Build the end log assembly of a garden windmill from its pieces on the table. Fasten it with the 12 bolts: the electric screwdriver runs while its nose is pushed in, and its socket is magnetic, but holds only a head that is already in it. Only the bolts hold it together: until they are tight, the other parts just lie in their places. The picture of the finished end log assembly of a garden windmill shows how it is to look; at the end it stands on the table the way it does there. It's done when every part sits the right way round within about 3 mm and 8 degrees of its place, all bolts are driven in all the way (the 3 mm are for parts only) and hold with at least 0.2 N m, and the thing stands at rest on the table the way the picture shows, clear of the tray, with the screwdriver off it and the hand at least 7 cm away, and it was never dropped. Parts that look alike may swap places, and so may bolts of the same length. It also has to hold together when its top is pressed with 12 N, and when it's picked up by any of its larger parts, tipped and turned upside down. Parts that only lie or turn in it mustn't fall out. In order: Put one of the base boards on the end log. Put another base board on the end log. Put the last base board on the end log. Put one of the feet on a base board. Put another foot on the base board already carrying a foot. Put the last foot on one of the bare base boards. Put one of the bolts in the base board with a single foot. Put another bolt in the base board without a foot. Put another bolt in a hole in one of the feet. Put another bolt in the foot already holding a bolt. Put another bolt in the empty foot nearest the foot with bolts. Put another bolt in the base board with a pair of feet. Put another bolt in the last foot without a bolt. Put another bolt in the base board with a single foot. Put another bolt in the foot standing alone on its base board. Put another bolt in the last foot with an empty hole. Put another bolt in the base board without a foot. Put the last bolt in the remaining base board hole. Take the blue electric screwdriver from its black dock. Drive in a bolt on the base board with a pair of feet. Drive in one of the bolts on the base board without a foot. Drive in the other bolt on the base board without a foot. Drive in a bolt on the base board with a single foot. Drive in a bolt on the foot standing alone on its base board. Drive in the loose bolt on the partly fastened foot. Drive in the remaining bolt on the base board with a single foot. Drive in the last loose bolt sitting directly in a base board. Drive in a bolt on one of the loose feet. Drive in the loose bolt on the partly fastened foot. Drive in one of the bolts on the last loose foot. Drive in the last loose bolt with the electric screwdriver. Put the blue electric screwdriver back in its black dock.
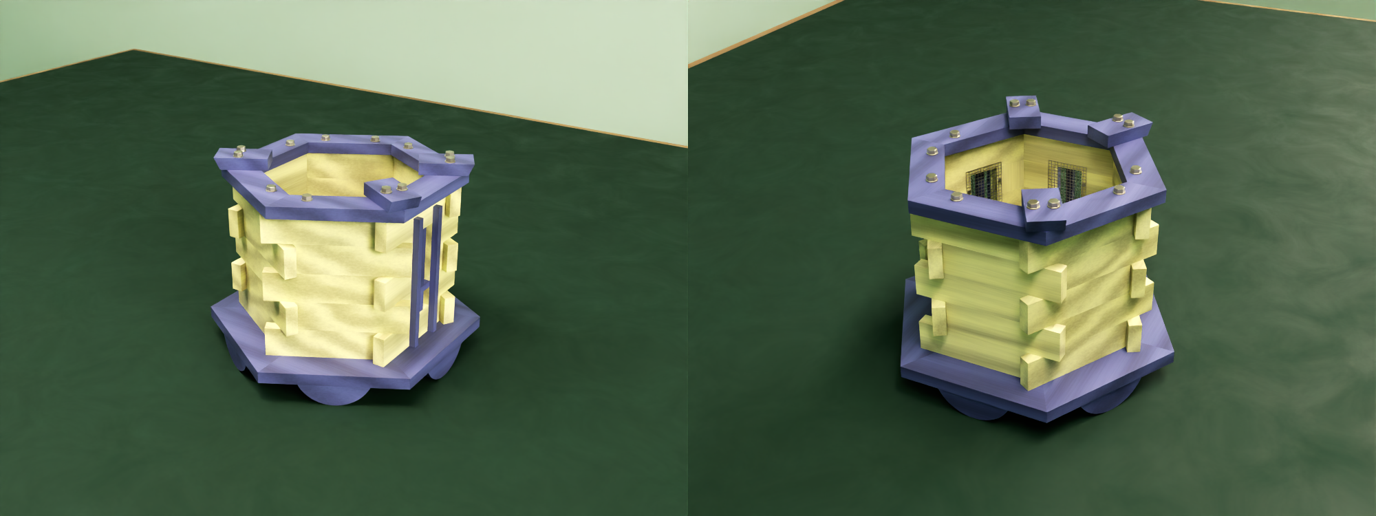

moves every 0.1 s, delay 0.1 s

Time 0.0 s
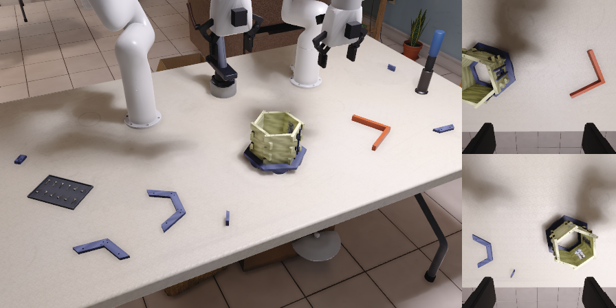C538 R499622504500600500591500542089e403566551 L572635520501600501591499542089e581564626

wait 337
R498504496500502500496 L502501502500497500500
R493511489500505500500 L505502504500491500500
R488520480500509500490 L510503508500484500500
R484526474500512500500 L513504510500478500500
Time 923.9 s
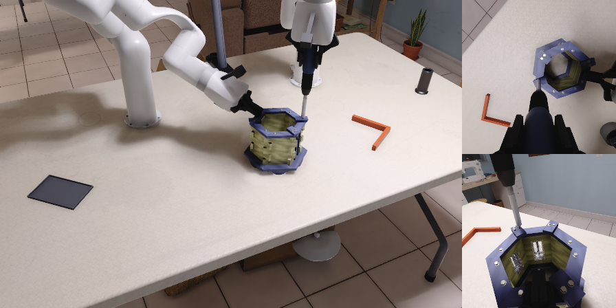C538 R518668508584535458452511413000e396574527 L549624500500600501405500531034e570566605

hold
hold
hold
L500500500
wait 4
L500499500
hold
hold
L500500500
hold
L500499500
hold
L500500500
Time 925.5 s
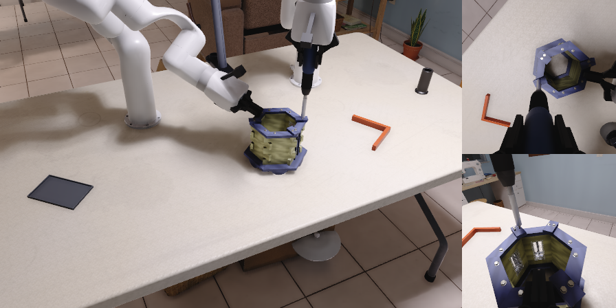C538 R518668508584535458452511413000e396574527 L549624500500600501405500531034e570566605

hold
hold
hold
hold
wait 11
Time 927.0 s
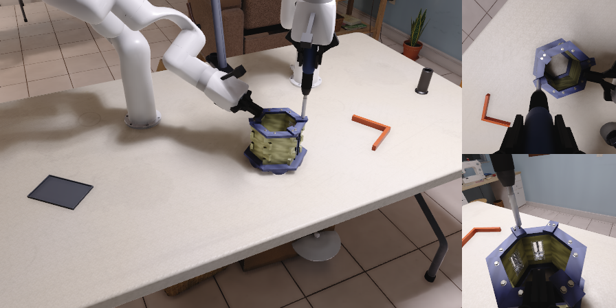C538 R518668508584535458452511413000e396574527 L549624500500600501405500531034e570566605

hold
hold
hold
hold
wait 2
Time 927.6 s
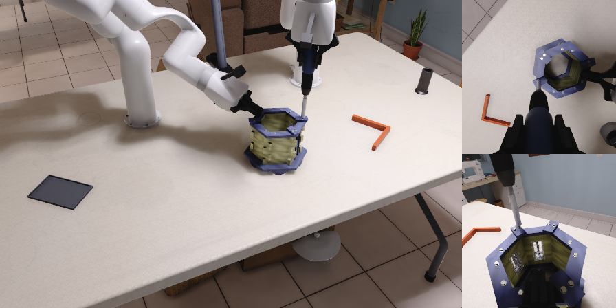C538 R518668508584535458452511413000e396574527 L549624500500600501405500531034e570566605

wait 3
L501500501
hold
L501499502
L501499501
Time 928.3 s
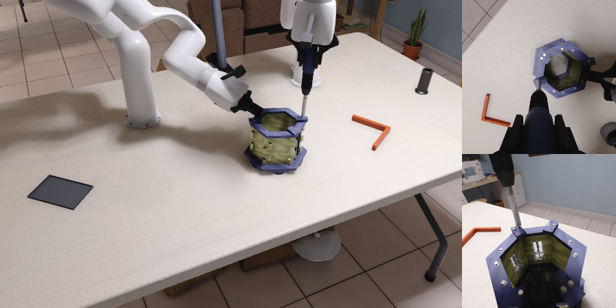C538 R518668508584535458452511413000e396574527 L549624501500600501405500532034e570566605

hold
L499500499
L499500498
hold
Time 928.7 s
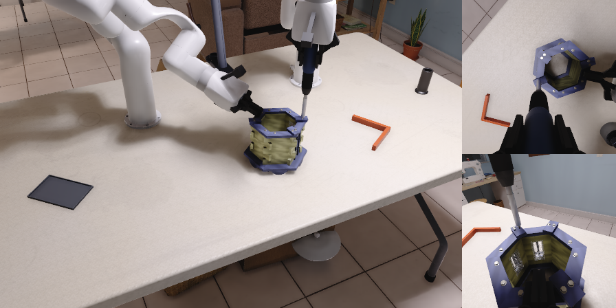C538 R518668508584535458452511413000e396574527 L550624501500600500405500531034e570566606

hold
hold
hold
hold
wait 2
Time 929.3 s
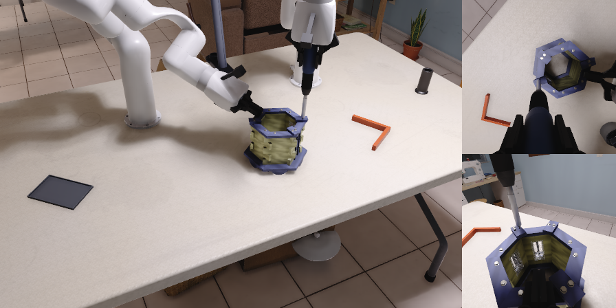C538 R518668508584535458452511413000e396574527 L549624500500600501405500531034e570566605

L500500500
hold
hold
hold
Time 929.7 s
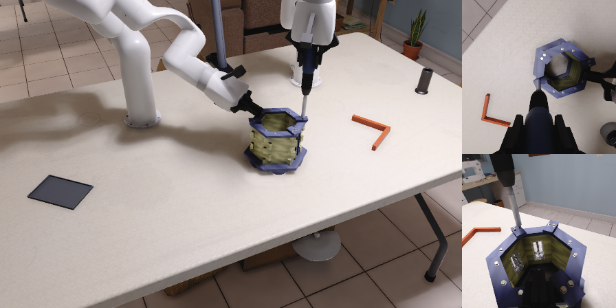C538 R518668508584535458452511413000e396574527 L549624500500600501405500531034e570566605

hold
hold
hold
hold
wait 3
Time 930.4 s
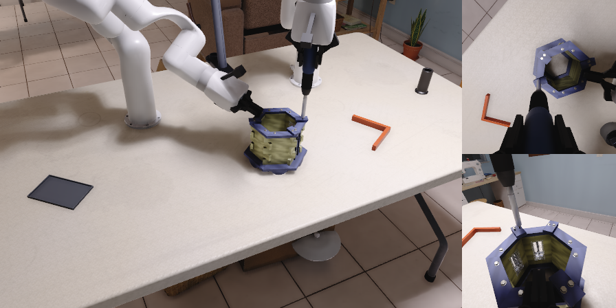C538 R518668508584535458452511413000e396574527 L549624500500600501405500531034e570566605

hold
hold
hold
hold
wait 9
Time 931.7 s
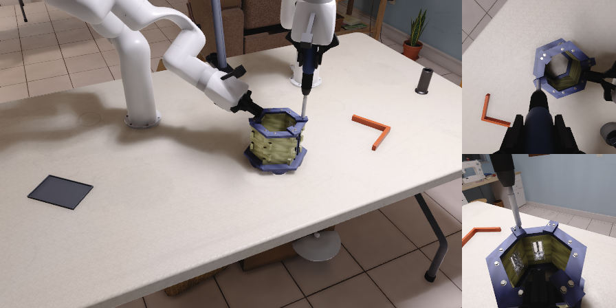C538 R518668508584535458452511413000e396574527 L549624500500600501405500531034e570566605

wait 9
L500501500
L500503500
L500505500
hold
L500505500
